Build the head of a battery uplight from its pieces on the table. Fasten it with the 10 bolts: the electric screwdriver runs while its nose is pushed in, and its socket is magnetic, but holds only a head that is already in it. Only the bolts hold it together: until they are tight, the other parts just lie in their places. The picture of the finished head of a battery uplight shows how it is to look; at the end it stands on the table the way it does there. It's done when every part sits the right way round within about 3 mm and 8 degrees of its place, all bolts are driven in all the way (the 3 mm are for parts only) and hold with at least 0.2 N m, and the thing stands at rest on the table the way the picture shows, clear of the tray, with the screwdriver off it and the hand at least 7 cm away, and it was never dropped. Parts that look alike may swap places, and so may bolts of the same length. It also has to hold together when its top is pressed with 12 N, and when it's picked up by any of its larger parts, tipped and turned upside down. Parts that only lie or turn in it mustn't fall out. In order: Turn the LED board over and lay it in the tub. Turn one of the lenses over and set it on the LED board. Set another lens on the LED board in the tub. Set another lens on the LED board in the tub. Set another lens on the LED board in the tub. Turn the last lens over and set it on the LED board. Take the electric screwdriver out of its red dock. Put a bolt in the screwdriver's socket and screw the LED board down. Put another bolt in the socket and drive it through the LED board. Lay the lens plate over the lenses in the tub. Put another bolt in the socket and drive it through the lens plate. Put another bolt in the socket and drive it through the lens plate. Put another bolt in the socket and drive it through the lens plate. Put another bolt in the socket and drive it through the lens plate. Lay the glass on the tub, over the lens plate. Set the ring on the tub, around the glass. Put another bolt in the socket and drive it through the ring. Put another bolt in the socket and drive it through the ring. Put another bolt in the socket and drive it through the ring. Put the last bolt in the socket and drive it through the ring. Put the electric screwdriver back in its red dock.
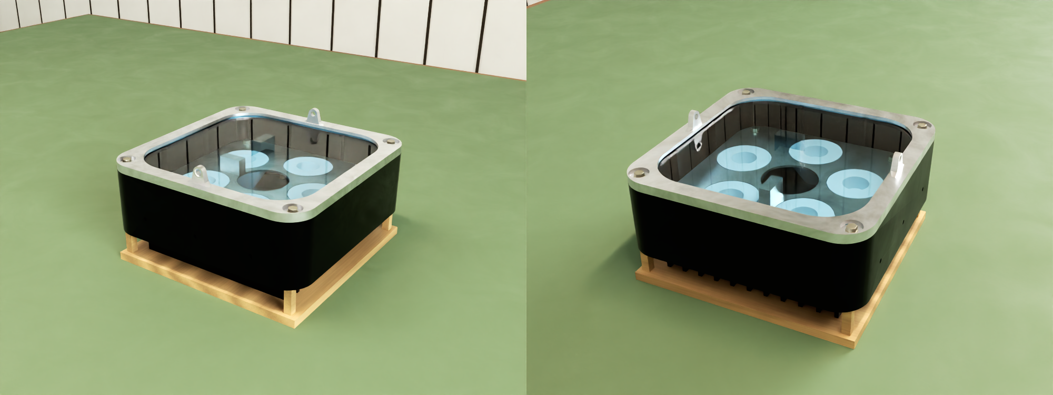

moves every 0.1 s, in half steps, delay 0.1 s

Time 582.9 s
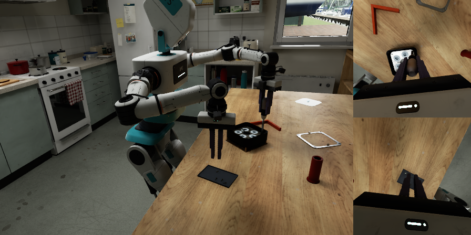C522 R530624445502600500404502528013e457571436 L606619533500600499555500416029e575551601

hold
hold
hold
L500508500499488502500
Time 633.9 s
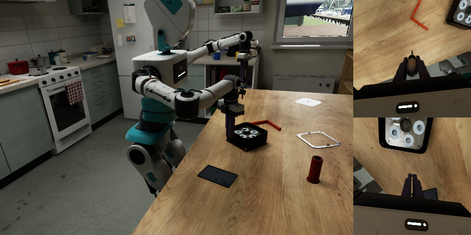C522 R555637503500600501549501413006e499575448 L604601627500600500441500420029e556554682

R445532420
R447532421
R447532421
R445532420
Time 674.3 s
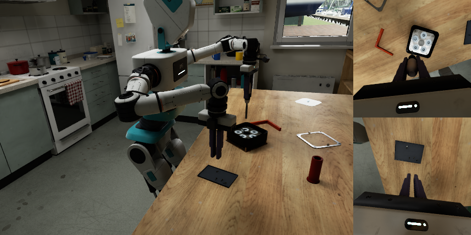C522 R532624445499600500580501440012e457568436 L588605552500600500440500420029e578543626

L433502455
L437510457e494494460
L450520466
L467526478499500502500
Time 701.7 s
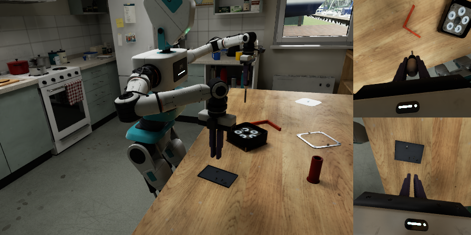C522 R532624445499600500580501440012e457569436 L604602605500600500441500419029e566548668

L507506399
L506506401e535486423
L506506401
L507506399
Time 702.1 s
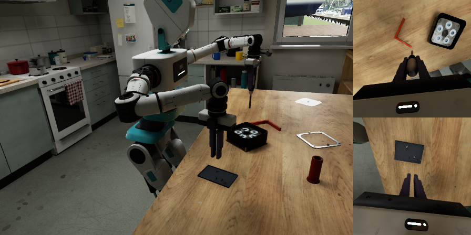C522 R532624445499600500580501440012e457568436 L605604582499600500441500419029e574546650

L507504399
L507500399e514490410
L506500401
L505498403
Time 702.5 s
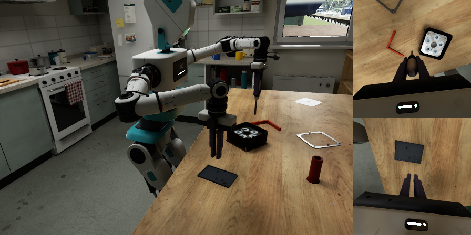C522 R532624445499600500580501440012e457568436 L607605560499600500441500419029e578545629

L505500403
L505502403
L505508412
L505516428
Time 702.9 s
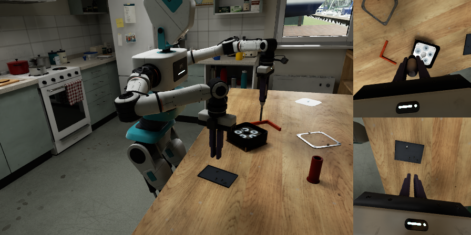C522 R532624445499600500580501440012e457568436 L607606539499600500441499419029e576546607

L505524448e485510444
L504530468
L502526483
L503520495
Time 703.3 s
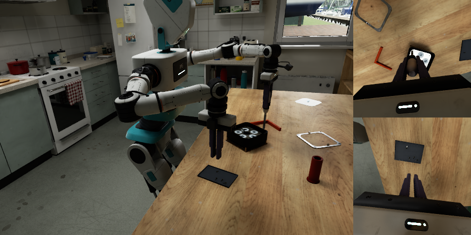C522 R532624445499600500580501440012e457568436 L608612531499600500441500419029e574549598

L502510501
L499502502
hold
L500498500
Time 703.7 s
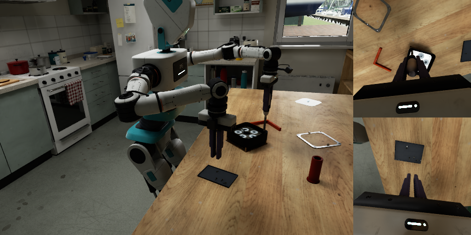C522 R532624445499600501580501440012e457568436 L608613531500600500441499419029e574550598

hold
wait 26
L496504503
L491510504
L490514506
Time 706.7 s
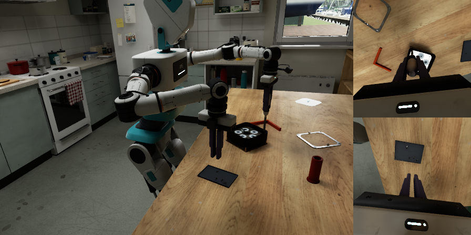C522 R532624445499600501580501440012e457568436 L608614531500600500441500419029e574551600

L493512505
L496510503
L498510499
L500510500
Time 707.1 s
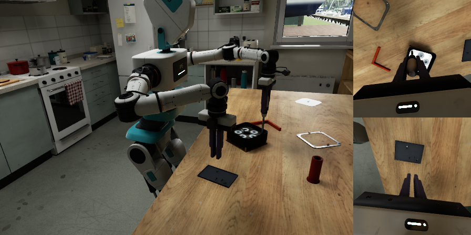C522 R532624445499600501580501440012e457568436 L606617532500600500441499419029e575552601

L500508500
L500506500
L500504500
hold
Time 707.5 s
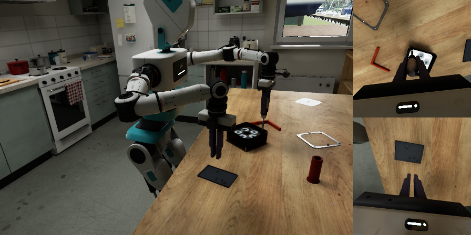C522 R531624445499600500580501440012e457568436 L606619532500600500441500419029e575552601

L501506498
hold
L501506498
hold
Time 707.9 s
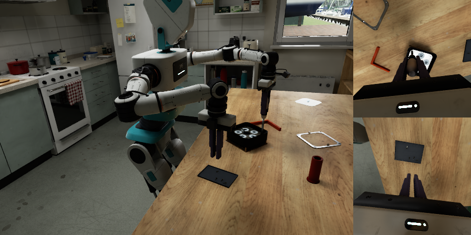C522 R531624445499600500580501440012e457568436 L606619532499600500441500419029e575553601

L500508500
hold
L501508503
L502508501
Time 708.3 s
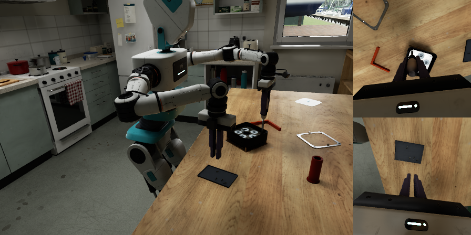C522 R531624445499600501580501440012e457568436 L606619532500600500441500419029e575553601

hold
L500508500500504500500
hold
hold
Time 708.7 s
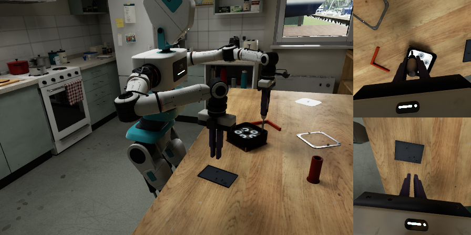C522 R531624445499600501580501440012e457568436 L606619532500600500441499420029e575553601

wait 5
L500506500
L500504500
L502498501
L502492501
L502480501
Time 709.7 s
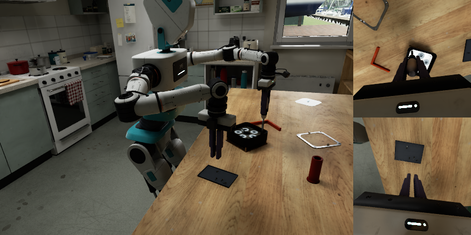C522 R532624445499600501580501440012e457568436 L606619532499600500440499420029e575553601

L502460501
L500446509e496468507
L498448521
L498454542
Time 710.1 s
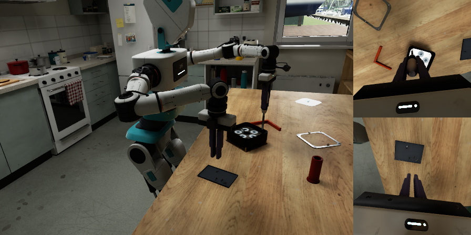C522 R532624445499600501580501440012e457568436 L606609534500600500440499420029e575547603

L497464564
L496476587e512484591
L497488603
L496494609
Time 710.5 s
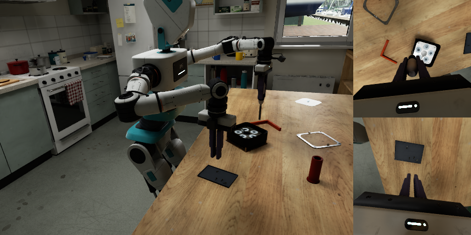C522 R532624445499600501580501440012e457568436 L606604552500600499440499420029e578544623

L494492608e495498606
L494492608
L496492609
L497496607
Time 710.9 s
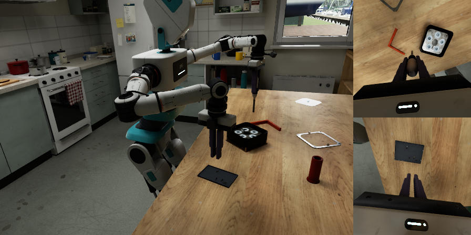C522 R532624445499600501580501440012e457568436 L605602576500600499440499420029e575545646

L498498606e470508589
L498498606
L498498608
L498496608
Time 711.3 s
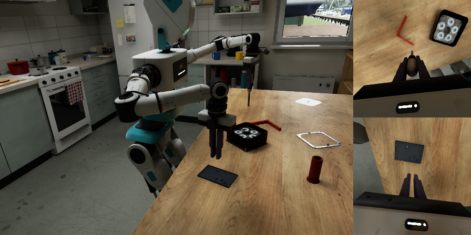C522 R532624445499600501580501440012e457568436 L604602599500600499440499420029e568548665

L495492606
L495492597
L496494587e457510550
L497496564
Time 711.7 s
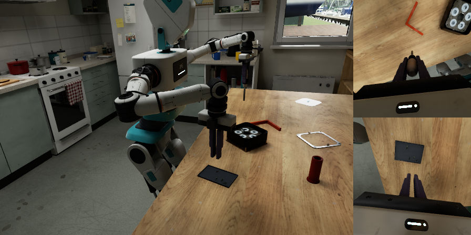C522 R532624445499600501580501440012e457568436 L603601621500600499440499420029e558552679

L498496542
L500498521
L501498507
hold
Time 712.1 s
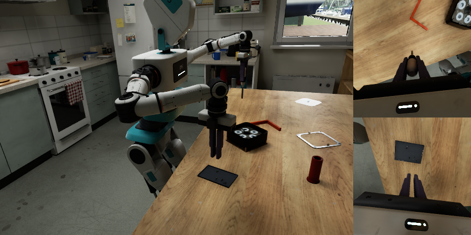C522 R532624445499600501580501440012e457569436 L603600627500600499440499420029e555553682

hold
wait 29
B500500501
R504500502 L498498504 B500500505
R511500506500498500500 L494500511500498500500 B500500512
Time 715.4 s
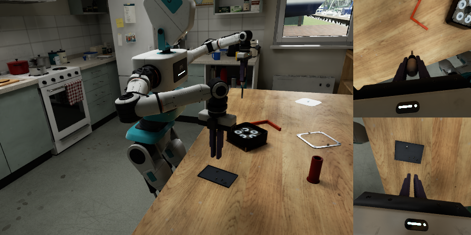C522 R533624445499600501581501441012e459569436 L603600628500600500441500419029e554553683

R519500510500496500500 L491500520500496500500 B500500519
R525500513500494500500 L488498526500494500500 B500500526
R525500513500494500500 L488498527500494500500 B500500532
R525500516500494500500 L486498526500494500500 B500500539
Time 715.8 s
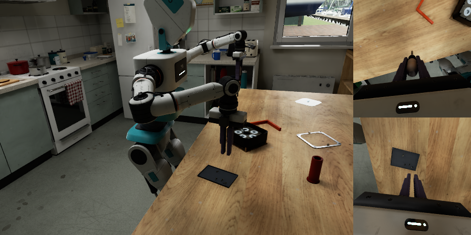C522 R547624453498600501587502450012e474569437 L596600643500600500451500413029e542554692

R525498518498494499500 L487498525500494500500 B500500545
R523498517498494499500 L485498524500494500500 B500500551
R521500516500496500500 L483498523500494500500 B500500556
R518500517500496500500 L484498521500496500500 B500500561
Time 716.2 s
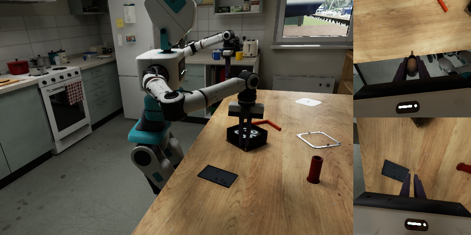C522 R569624471498600500595502468012e501570441 L580600666500600500469500405029e518556704

R516500517500494500500 L486498517500496500500 B500500565
R514500517 L485498515500496500500 B500500569
R513500514501496498500 L485498515500496500500 B500500573
R510500515 L484498512500496500500 B500500576
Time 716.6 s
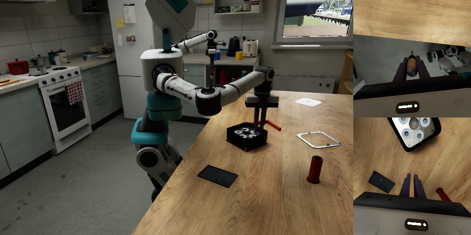C522 R592624498498600500600502492012e532571454 L554600691501600499492499400029e486558713

R509500514498496499500 L486498509499496502500 B500500579
R505500512 L487500507 B500500581
R503500511500498500500 L490500506502498501500 B500500582
R503500506 L492498502 B500500583
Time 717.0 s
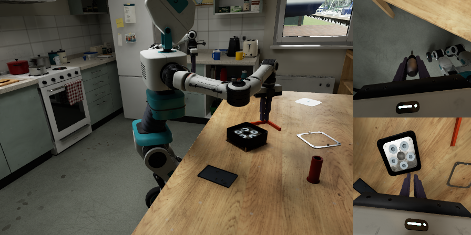C522 R607624534498600499598502519012e562571475 L520601710500600499519499402029e449559712

R503500504 B500500583
L498498499 B500500582
B500500581
R499498497 L503498499 B500500580
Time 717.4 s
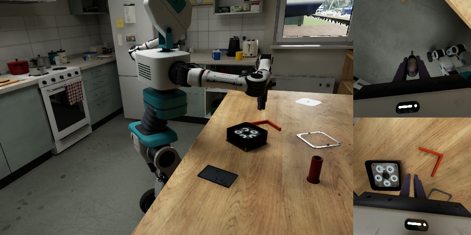C522 R613624571499600499590502543012e584571503 L484600718500600500544500410029e414559702

R498498495e498492492 L504498500 B500500578
R499500493 L507498499 B500500575
R501500489500502500500 L510498499500502500500 B500500572
R503500486 L513498500500504500500 B500500568
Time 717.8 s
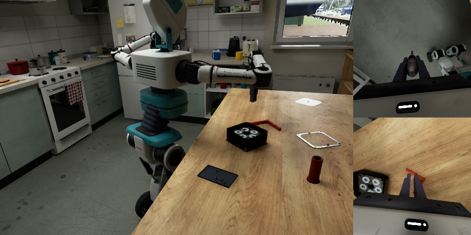C522 R610624603499600498578502563012e598570530 L452600718500600500563500422029e387559687

R502500483501504498500 L517498502500504500500 B500500563
R503502481503504499500 L519498503500504500500 B500500559
R506502480502504501500 L519498503500504500500 B500500554
R507500479500504500500 L520498504500504500500 B500500548
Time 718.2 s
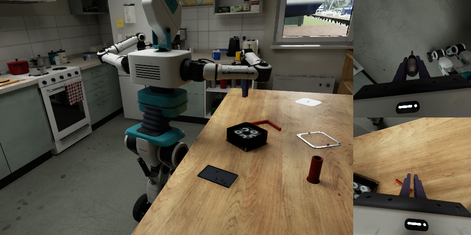C522 R604624625499600499567501574012e604570550 L429600713500600500574499433029e371558673

R510498478500506500500 L524498506500504500500 B500500542
R511500476500506500500 L526498507500504500500e514486512 B500500536
R512500474500506500500 L527498508500506500500 B500500530
R512500474500506500500 L527498510500506500500 B500500523
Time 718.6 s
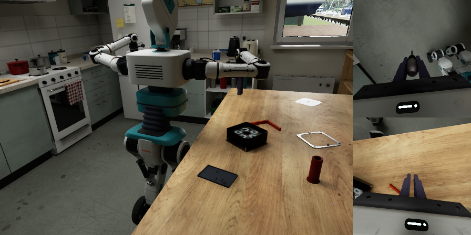C522 R600624635500600499562501579012e606569560 L419600710501600500579499439029e363555664

R512500473500506500500 L527498510500506500500 B500500516
R511500472500506500500 L529498509500506500500 B500500509
R513500471500506500500 L531498510502506501500
R512502474499504502500 L527498510502506501500
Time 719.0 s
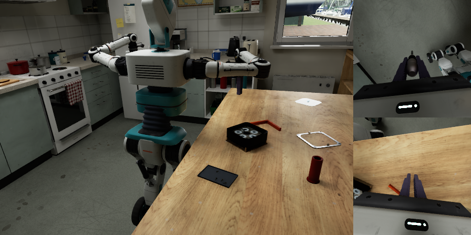C522 R601624633500600499563501578012e606569558 L421600710500600500578500438029e364553665

R508502481499504502500 L520498506501504498500
R504500488 L512498504
hold
L500498500
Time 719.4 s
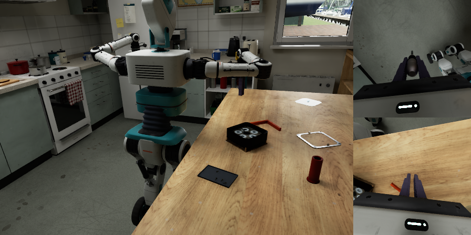C522 R602624630499600499564501577012e606568555 L424600712501600500577499436029e366553666

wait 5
B501500500
B505500500
B511500501
B518500501
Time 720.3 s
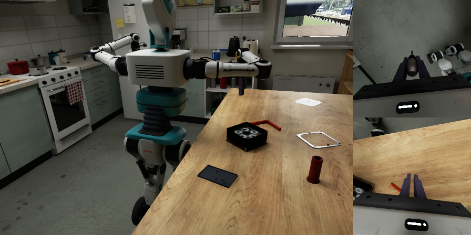C522 R602624631499600499564501577012e607568558 L424600713501600500577499436029e367553668

R501502503 L499500502 B524500501
B529500502
R498500504 L498500499 B535500503
B540500503
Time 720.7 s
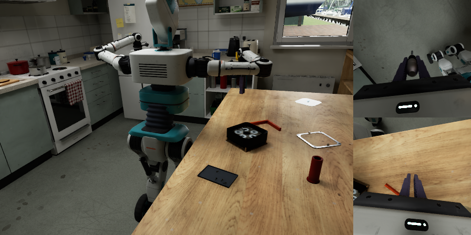C522 R607624642499600499564501577012e613569570 L428600723501600500577499437029e371553679

B545500502
L500498500 B550500502
B555500503
R501502503500498500500 L497498501 B558500504
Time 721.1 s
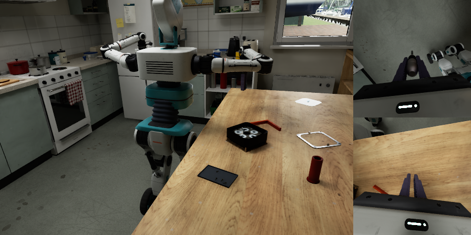C522 R615624663499600499563501577012e622569592 L435600741501600500578499437029e379553698

R500502504 L497500501500498500500 B561501504
B565501504
B568500504
B569500504
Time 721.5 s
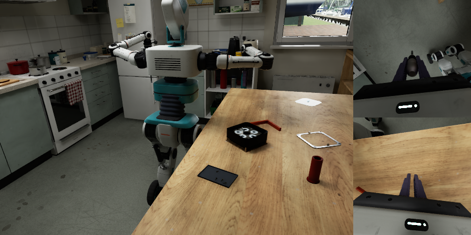C522 R625624690500600499562501579012e633569620 L444600766501600500579499439029e389553722

L501498498 B570500504
B572500505
B572500505
B572501504
